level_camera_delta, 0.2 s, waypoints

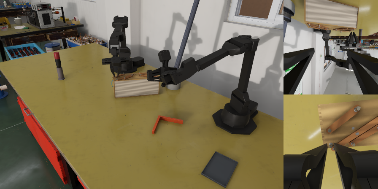R -148 511 1101, 0 100 -2, 99 1 17, 13. L 66 426 955, -39 28 88, -91 -2 -41, 66. Camera 664, 0 50 86, 100 -1 0

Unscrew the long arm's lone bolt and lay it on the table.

R500500500500584498501 L500500500500500500500
